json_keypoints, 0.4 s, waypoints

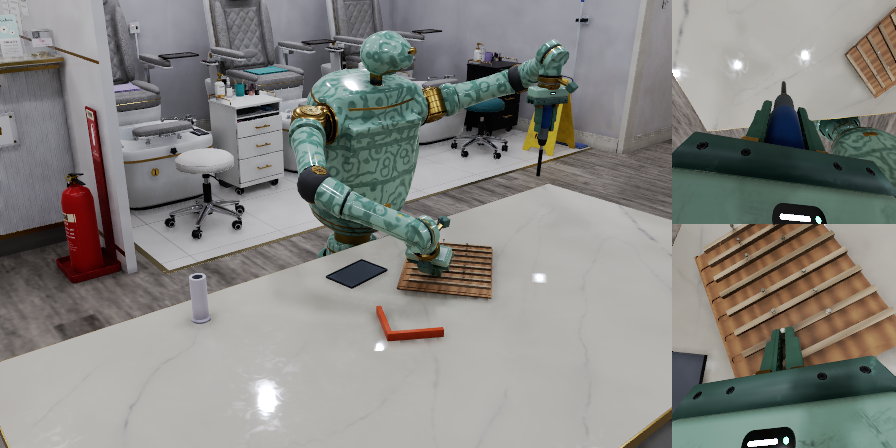R 536 -142 35, -28 59 -75, 91 42 -2, 6. L 465 359 333, 0 0 -100, -33 -94 0, 34. Base. Camera 1646 -1312 816, -74 56 -38, 60 80 0
{"right": {"points": [569.9, -213.3, 126.0, 524.0, -147.7, 35.6, 547.8, -136.9, 35.2]}, "left": {"points": [464.9, 359.5, 452.9, 456.1, 333.5, 332.9, 474.3, 384.6, 332.8]}, "base": [0.0, 0.0, 0.000]}

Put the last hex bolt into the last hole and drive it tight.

{"right": {"points": [569.2, -213.8, 123.3, 526.0, -147.0, 32.9, 544.3, -138.6, 32.6]}, "left": {"points": [464.9, 359.5, 453.6, 461.8, 349.6, 333.6, 468.5, 368.5, 333.5]}, "base": [0.1, 0.0, 0.000]}
